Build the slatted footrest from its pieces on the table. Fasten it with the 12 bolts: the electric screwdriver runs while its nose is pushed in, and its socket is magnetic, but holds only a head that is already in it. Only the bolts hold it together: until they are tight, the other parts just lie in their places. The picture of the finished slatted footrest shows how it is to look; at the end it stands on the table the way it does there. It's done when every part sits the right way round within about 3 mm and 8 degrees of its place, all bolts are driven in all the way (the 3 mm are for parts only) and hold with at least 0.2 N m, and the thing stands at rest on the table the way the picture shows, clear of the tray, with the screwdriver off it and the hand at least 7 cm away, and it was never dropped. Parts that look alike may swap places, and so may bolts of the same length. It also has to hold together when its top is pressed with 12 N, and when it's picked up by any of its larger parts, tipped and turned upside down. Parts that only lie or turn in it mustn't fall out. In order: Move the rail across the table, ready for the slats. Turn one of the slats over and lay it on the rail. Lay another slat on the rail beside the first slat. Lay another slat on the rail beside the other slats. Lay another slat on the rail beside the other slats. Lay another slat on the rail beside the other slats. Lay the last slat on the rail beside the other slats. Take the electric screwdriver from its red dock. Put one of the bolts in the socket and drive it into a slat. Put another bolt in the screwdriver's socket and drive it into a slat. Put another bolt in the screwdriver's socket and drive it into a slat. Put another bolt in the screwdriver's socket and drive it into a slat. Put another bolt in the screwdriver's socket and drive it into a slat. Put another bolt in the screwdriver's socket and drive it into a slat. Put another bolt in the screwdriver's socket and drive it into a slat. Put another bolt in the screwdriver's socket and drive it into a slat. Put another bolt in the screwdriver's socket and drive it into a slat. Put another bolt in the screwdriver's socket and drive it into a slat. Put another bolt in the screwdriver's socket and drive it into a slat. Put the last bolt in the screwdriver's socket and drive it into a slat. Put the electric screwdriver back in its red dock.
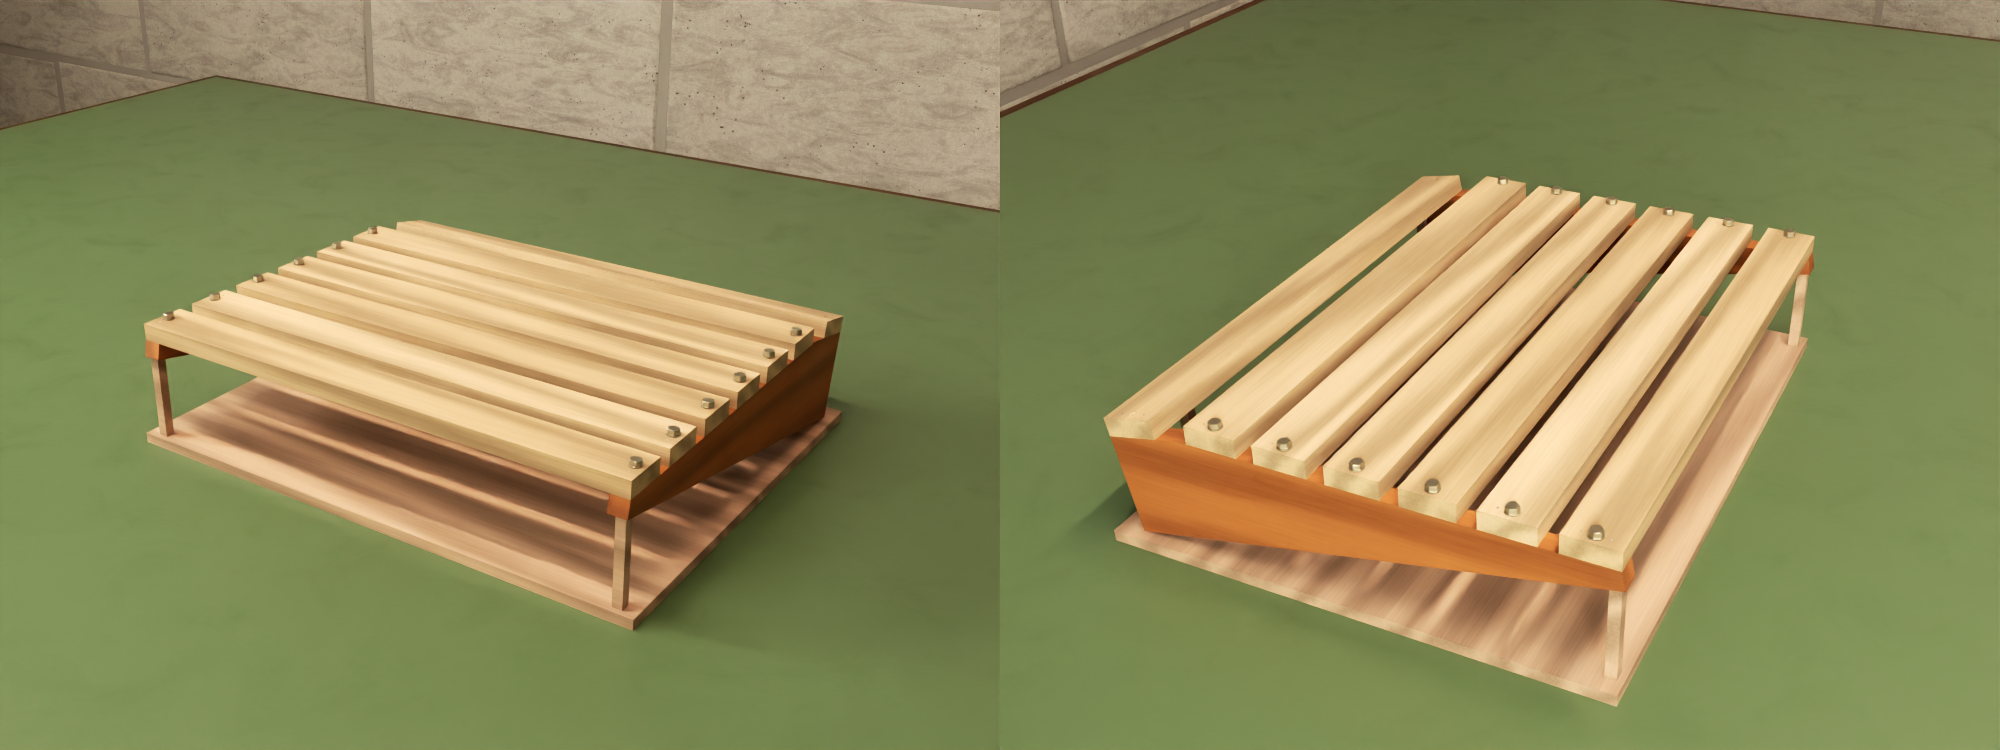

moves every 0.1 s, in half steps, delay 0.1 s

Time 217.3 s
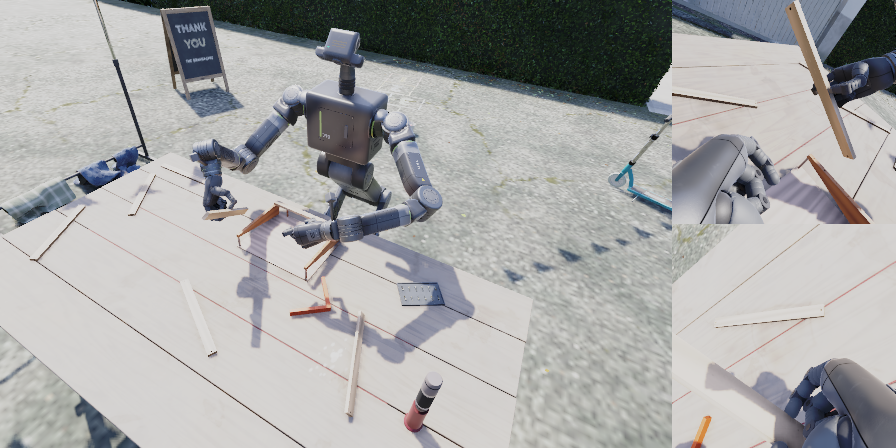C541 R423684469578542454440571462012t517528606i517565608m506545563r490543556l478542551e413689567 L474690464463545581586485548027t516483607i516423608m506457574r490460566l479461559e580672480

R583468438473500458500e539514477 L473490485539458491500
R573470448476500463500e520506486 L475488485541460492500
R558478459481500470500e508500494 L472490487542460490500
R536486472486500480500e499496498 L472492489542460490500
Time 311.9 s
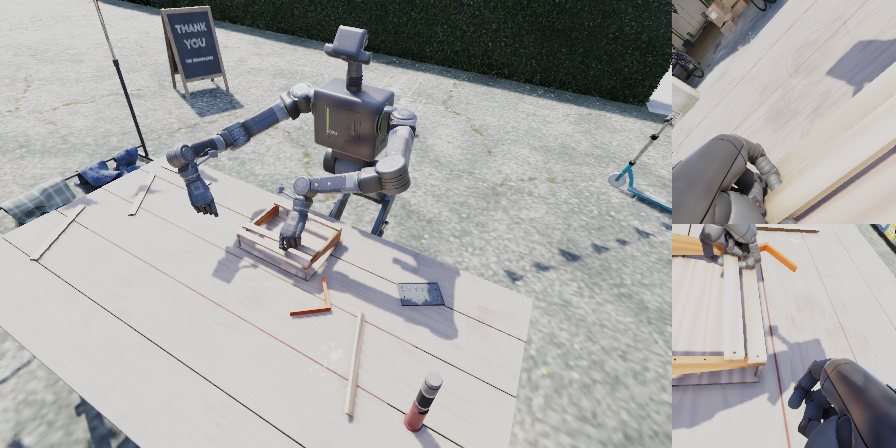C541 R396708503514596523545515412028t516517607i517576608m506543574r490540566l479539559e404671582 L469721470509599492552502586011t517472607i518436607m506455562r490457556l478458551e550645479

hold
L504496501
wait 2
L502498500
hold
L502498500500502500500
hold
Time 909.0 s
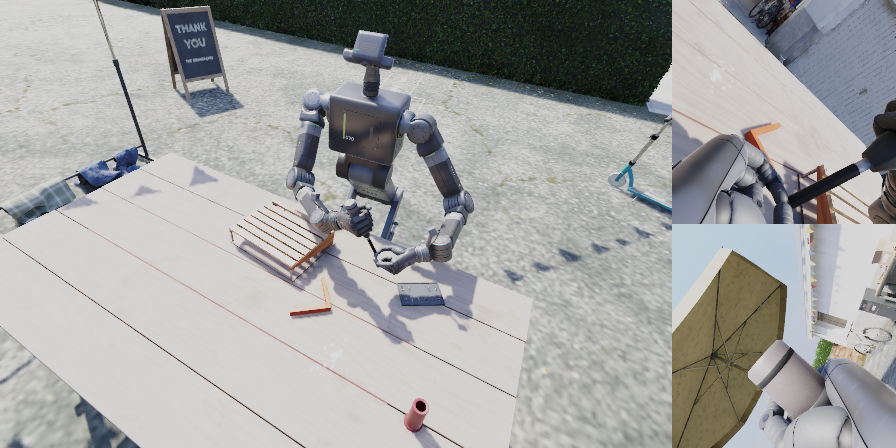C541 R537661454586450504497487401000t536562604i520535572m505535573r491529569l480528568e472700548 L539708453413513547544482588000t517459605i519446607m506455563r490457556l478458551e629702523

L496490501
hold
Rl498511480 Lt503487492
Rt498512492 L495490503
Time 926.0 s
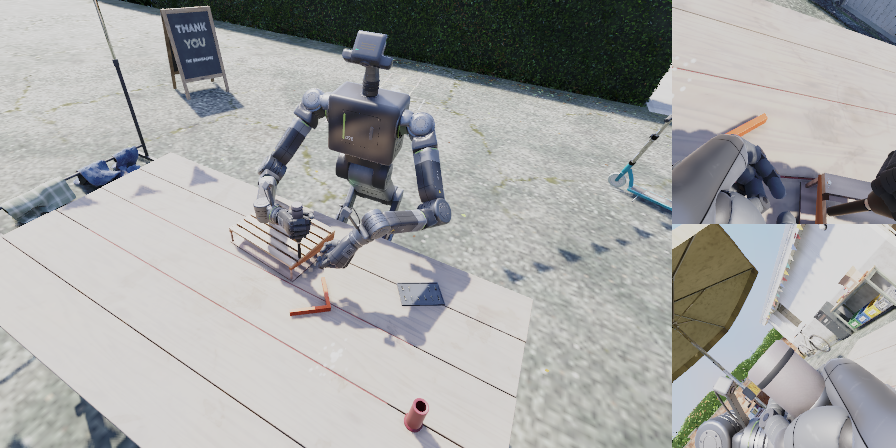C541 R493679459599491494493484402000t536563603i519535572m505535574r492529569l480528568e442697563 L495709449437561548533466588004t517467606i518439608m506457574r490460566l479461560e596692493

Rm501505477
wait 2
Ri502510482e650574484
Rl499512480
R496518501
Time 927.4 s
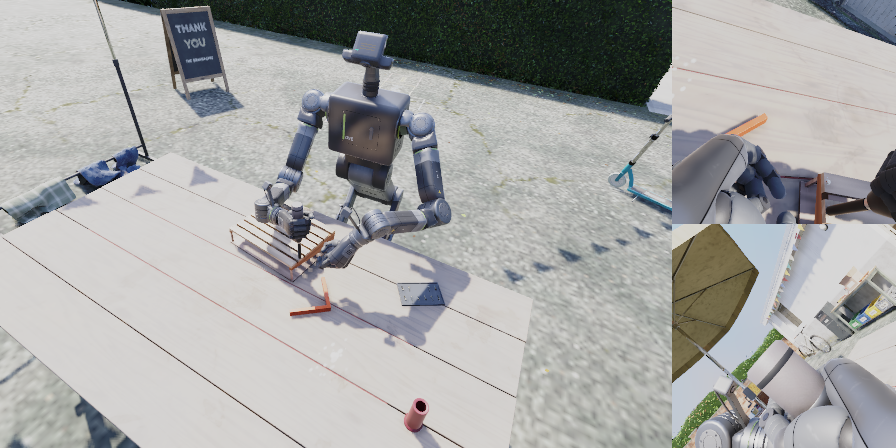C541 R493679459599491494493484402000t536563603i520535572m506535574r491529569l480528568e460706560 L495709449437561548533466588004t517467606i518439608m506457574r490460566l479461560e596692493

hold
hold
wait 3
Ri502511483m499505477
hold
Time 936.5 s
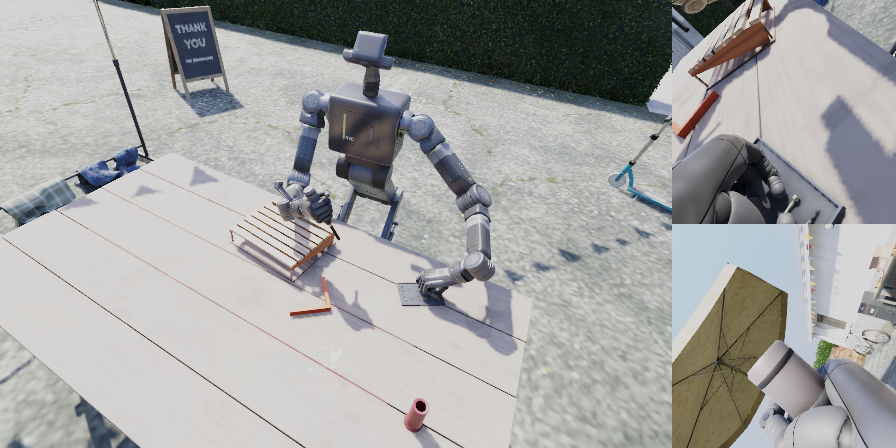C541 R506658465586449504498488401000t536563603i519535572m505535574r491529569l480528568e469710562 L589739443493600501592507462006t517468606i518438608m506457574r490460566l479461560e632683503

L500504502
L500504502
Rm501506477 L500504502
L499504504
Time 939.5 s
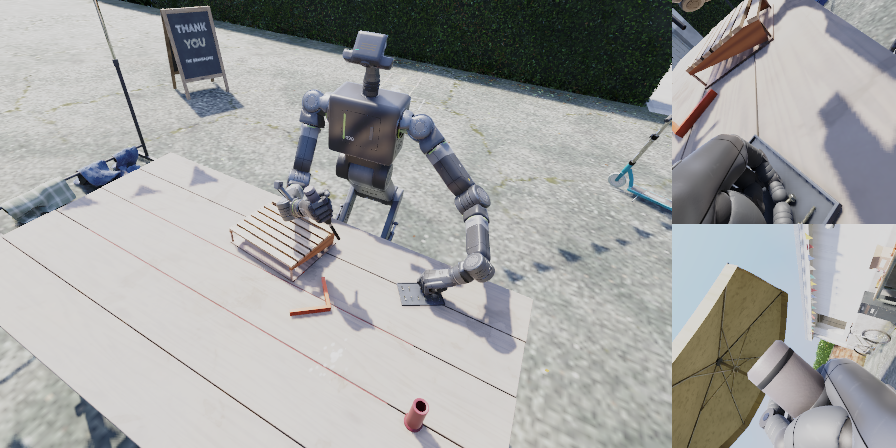C541 R506658465586449504498488401000t536563603i519535572m505535574r491529569l480528568e469710562 L589740443493600501592507462000t518459604i519446606m506455563r490457556l478458551e630685504

L499504504i501504499
L499502504
L499498504
L499492504t500496499
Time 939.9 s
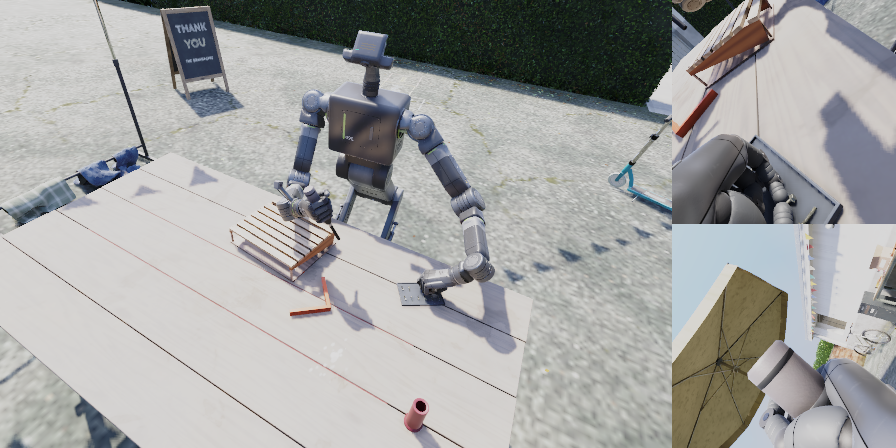C541 R506658465586449504498488401000t536563603i520535572m505535574r491529569l480528568e469710562 L589740443492600501592507462000t518460605i519446606m506455563r490457556l478458551e628688504

L499482504
L497466505502498500500i500504498
L495454505506494501500t501496498i501505498
L486448505516486504500
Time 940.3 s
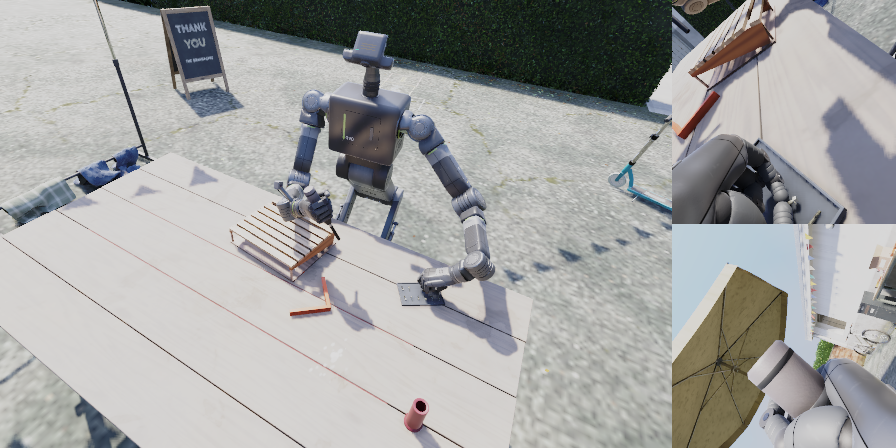C541 R506658465586449504498488401000t536563603i520535572m505535574r491529569l480528568e469710562 L588736443493600502593508463000t518459605i519446607m506455563r490457556l478458551e630686504

L476454504526478504500i501505497
L461466507537470507500
L452478509547464510500t500495498
L446486509550458513500
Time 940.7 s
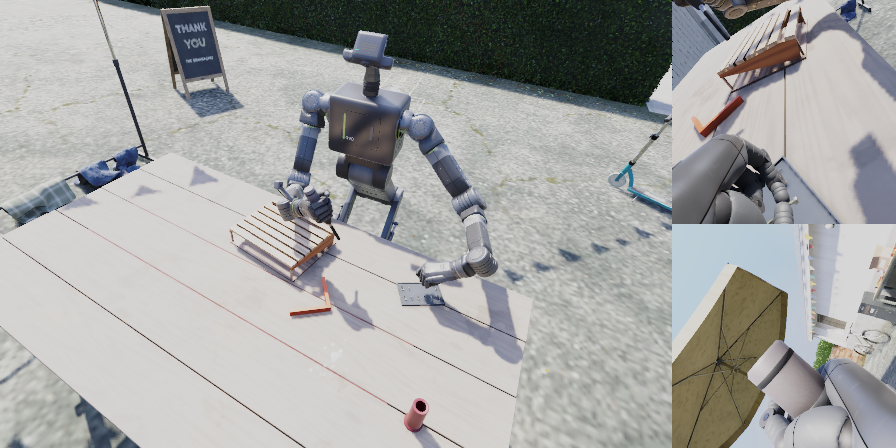C541 R506658465586449504498488401000t536563603i520535572m505535574r491529569l480528568e469710562 L584729444488598517596515477000t518459605i520447607m506455563r490457556l478458551e628686502

Rl498511481 L446488509553456511500
R501496502498500501500 L448490512551458511500
R504496501r499514481 L448490512551458511500
R509496498e497496495 L448492512551456511500
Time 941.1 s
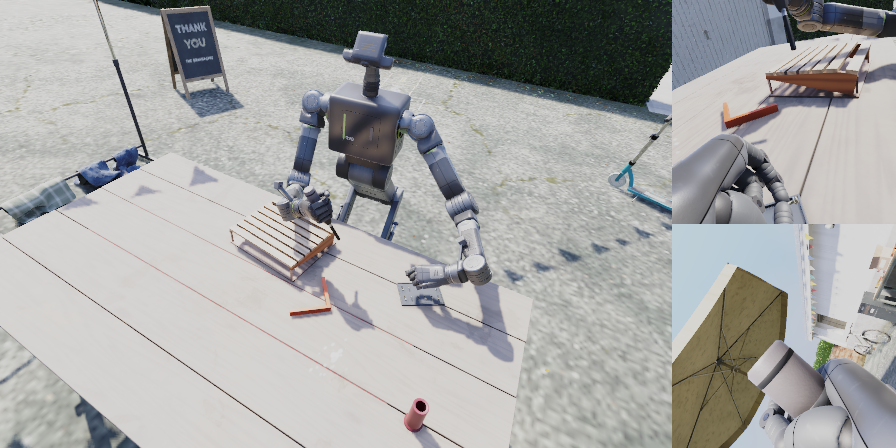C541 R506658465586449504498488401000t536563603i520535572m505535574r491529569l479528568e469710562 L573726446472585544596525513000t518459605i519446607m506455563r490457556l478458551e622689501

R518498494 L447492514553456511500
R530498489e499492489 L449492516553456511500
R543498484e500488484 L448494518552456513500
R550500482l499512480e503486480 L450494518552456513500t501496498
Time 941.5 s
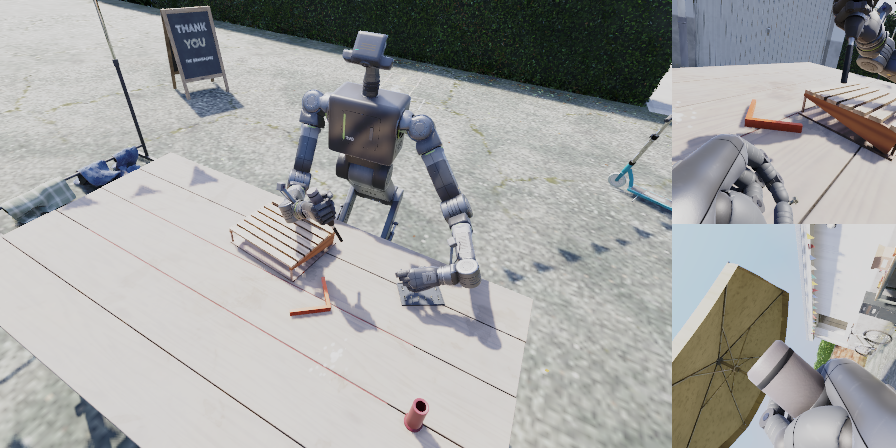C541 R511659463586449505498487401000t536563603i520535572m505535574r491529569l479528568e469708559 L561724448448560561583519553000t518459605i519446607m506455563r490457556l478458551e620698508

R554502481e510486478 L450494518553458511500
R555502479e514486477 L448494518553458511500e509532554
R555500479e517484475 L448492518551458511500
R557500477e519482474 L452488517545462509500
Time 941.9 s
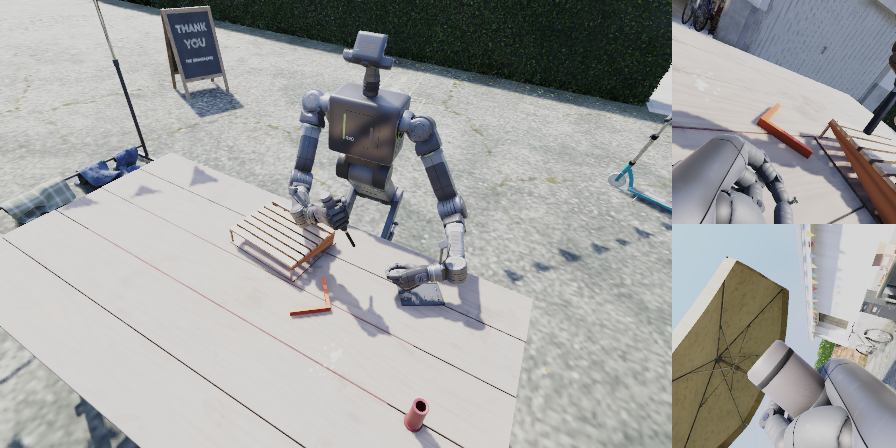C541 R520660459586449505498487401000t536563603i520535572m505535574r491529569l480528568e471706556 L551723451428536560565503576000t518459605i519446607m506455563r490457556l478458551e621703516

R557502477501502502500e519480474 L459480515537468509500
R550500480e517480475 L467478510527476507500
R541500484e514482479 L476476506517486504500
R530500489e509486482 L483480504508494502500
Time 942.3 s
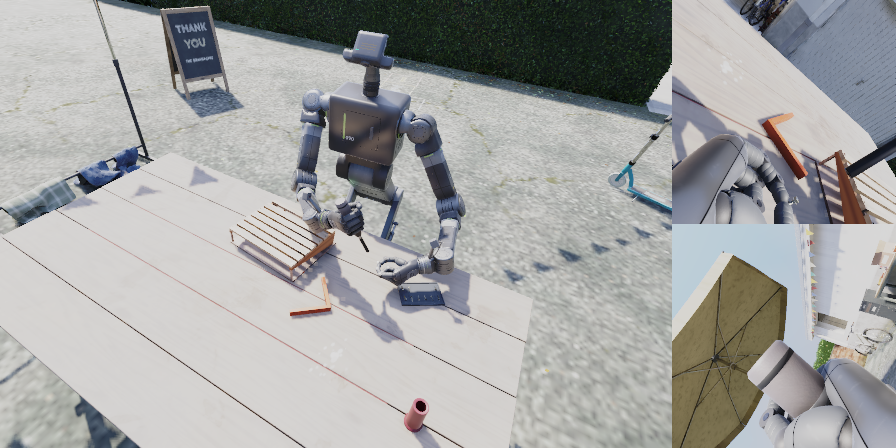C541 R532660454586449504497487401000t536563603i520535572m505535573r491529569l480528568e476703551 L543719452414516549547484587000t518459605i519446607m506455563r490457556l478458551e623707525

R520498495 L489482503502498500500
R511496499
Re499496496
hold
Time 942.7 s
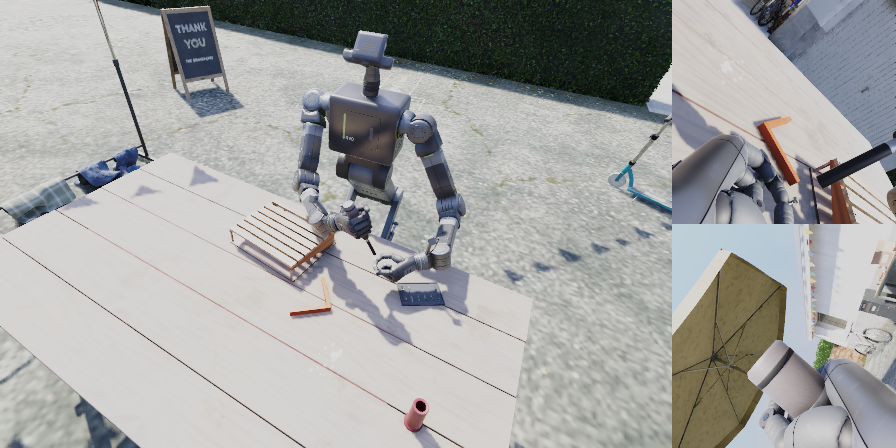C541 R536661452586449504497488401000t536563603i520535572m505535573r491529569l480528568e478701548 L540716453413514547544481588000t518459605i519446607m506455563r490457556l478458551e623707525

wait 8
Rr498513481
hold
hold
Rt499511493
hold
hold
hold
hold
hold
Rt498511494
Rl498511481 Li501506496
hold
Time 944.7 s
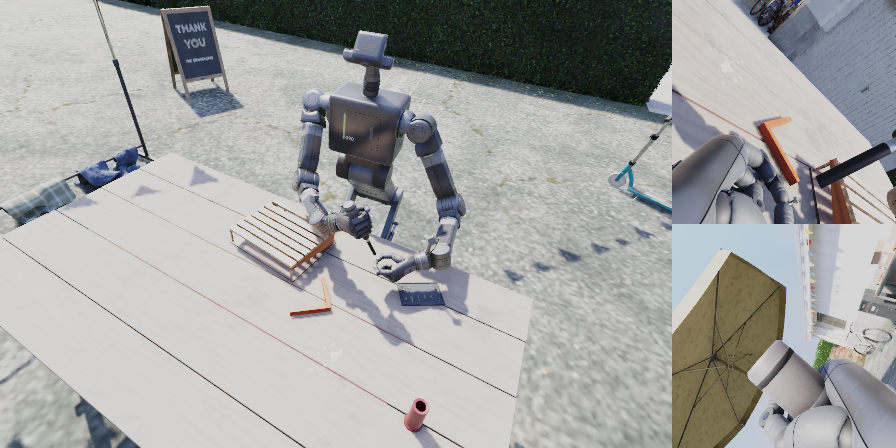C541 R536661452586449504497488401000t537563603i520535572m505535573r491529569l480528568e477701548 L541717453413514547544481588000t518459605i519446607m506455563r490457556l478458551e623707525

Rt497511493
hold
hold
Rl499512481 L500494502
L500490502
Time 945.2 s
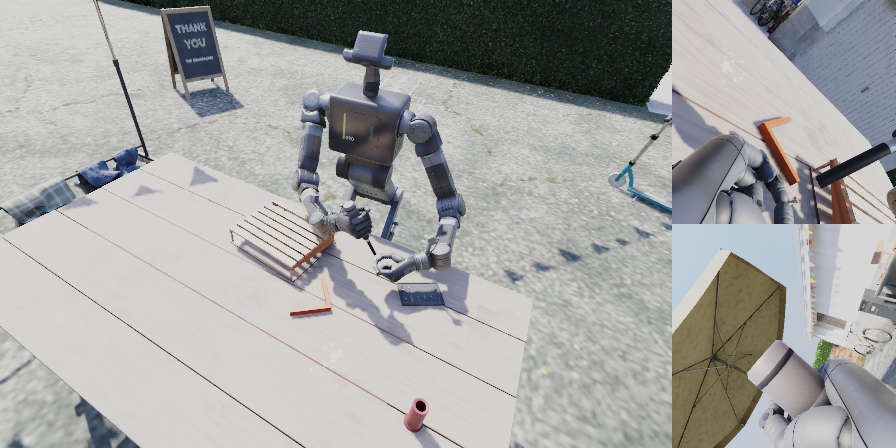C541 R536661452586449504497488401000t536563603i520535572m505535574r491529569l479528568e477701548 L541716453413514547544481588000t518459605i519446607m506455563r490457556l478458551e623707525

L498486501
L498480500
L497474497
L499476498
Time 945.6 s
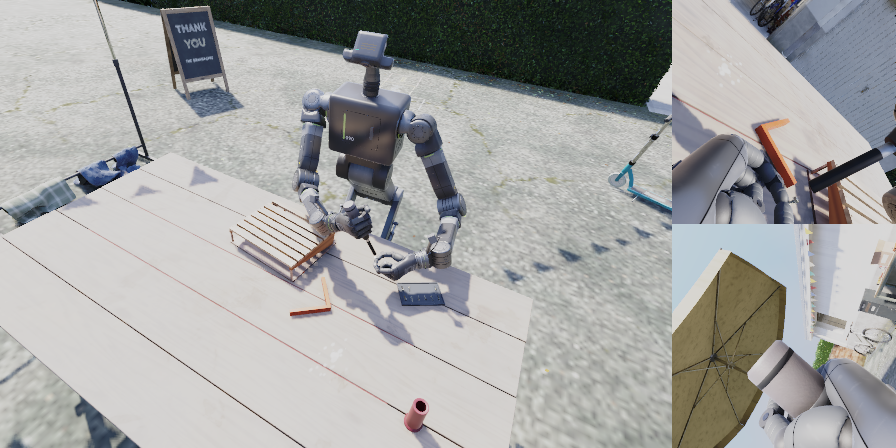C541 R536661452586449504497488401000t536563603i520535572m505535574r491529569l480528568e477701548 L540713452413514547544481588000t518459605i519446607m506455563r490457556l478458551e624706524

L498482500
L500488500
Rr499514482
hold
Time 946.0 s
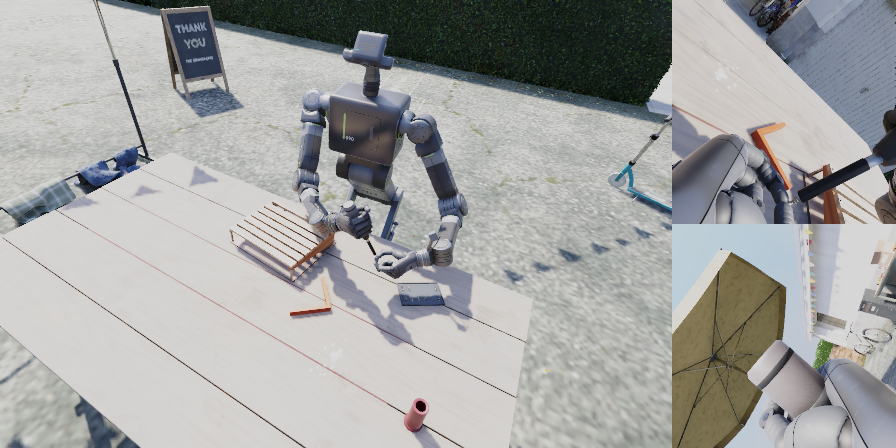C541 R536661452586449504497488401000t536563603i520535572m505535574r492529569l480528568e477701548 L540711451413514547544481588000t518459605i519446607m506455563r490457556l478458551e624706523

hold
Rl499511480
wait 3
L498496501
L498494501
L498490501
L497488503
Rt497511493r498513481 L495488503
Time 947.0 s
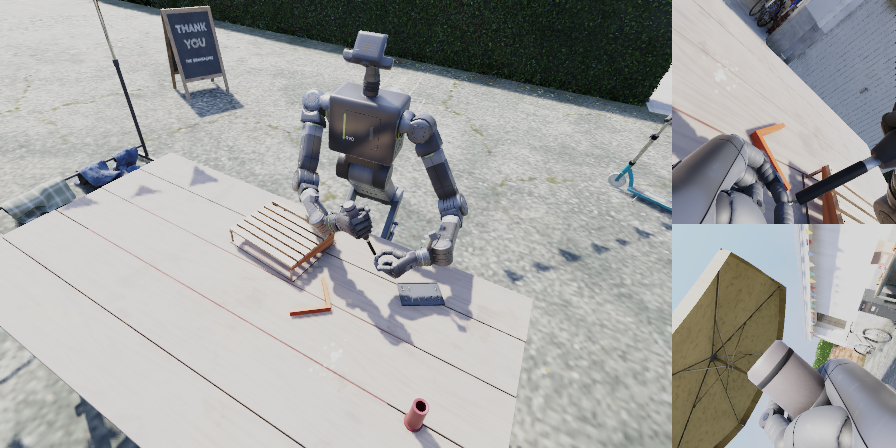C541 R536661452586449504497488401000t536563603i520535572m505535574r492529569l480528568e477701548 L540710451413514547544481588000t518459605i519446607m506455563r490457556l478458551e624706523

R499496504
hold
hold
hold
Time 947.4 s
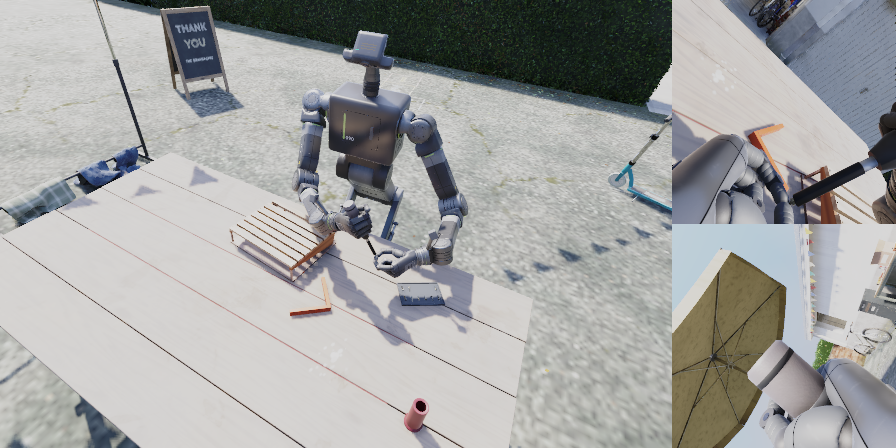C541 R536661452586449504497488401000t536563603i520535572m505535574r491529569l480528568e477701548 L540709451413514547544481588000t518459606i519446607m506455563r490457556l478458551e624705523

Rt498511493
hold
L498494501t502492496i502509494m500500501r500500501
L496490501t502487493i503513491
L493488502t502487492i503513490
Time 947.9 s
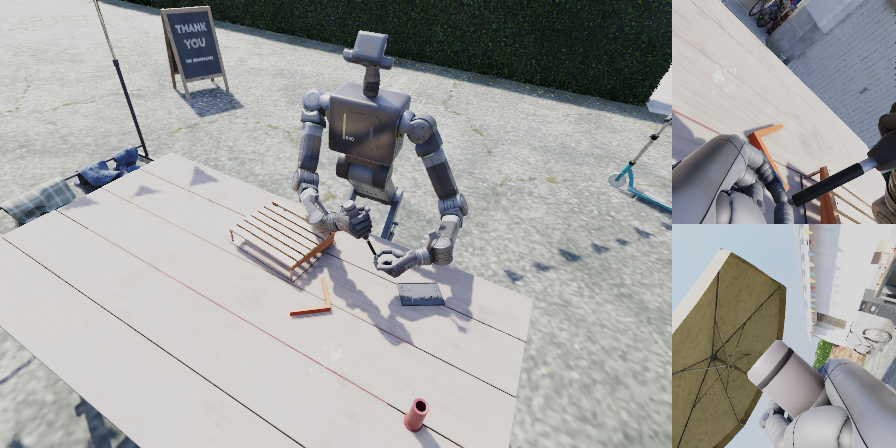C541 R536661452586449504497488401000t536563603i520535572m505535574r491529569l480528568e477701548 L539709451413514547544481588000t518459606i519446607m506455563r490457556l478458551e624705523

L493486502i503514490
Rl498511481 L493486502t503487492m500500499r500500499
L493486502
hold
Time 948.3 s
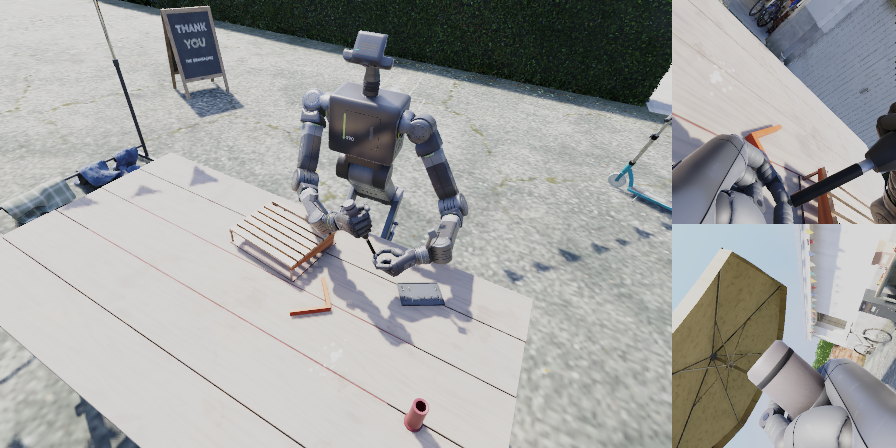C541 R536660452586450504497487401000t536563603i520535572m505535574r491529569l479528568e476701548 L539708451413514547544481588000t517459605i519446607m506455563r490457556l478458551e624705522

hold
L498490501
hold
Rl499512480 L495490503
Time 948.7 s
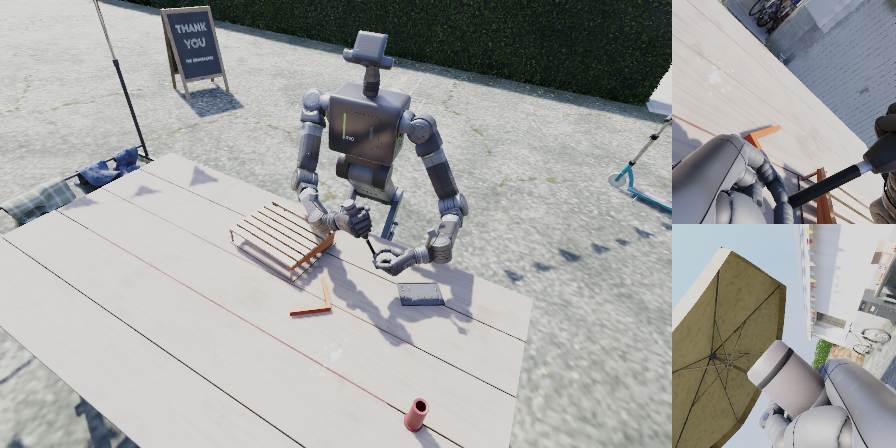C541 R536660452587450504497487401000t536563603i520535572m505535574r491529569l479528568e476701548 L538707451413514547544481588000t518459606i519446607m506455562r490457556l478458551e624705522

L495490503
hold
hold
hold
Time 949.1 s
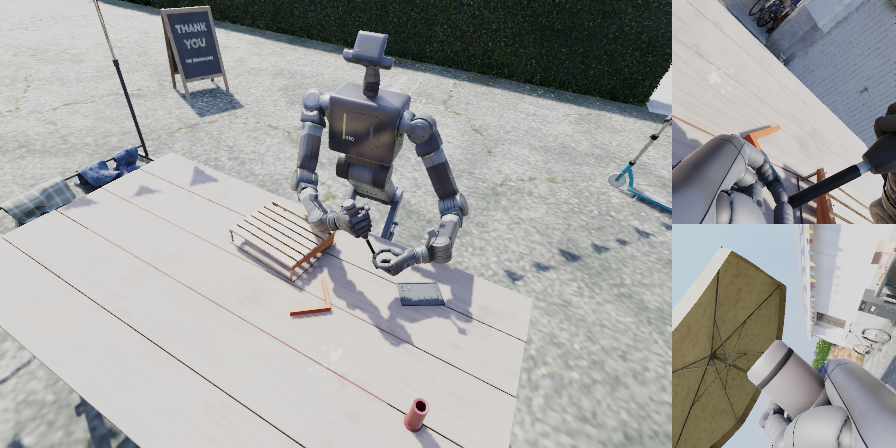C541 R536660452587450504497487401000t536563603i520535572m505535574r491529569l480528568e476701548 L538707451413514547544481588000t518459606i519446607m506455562r490457556l478458551e624705522

hold
hold
hold
hold
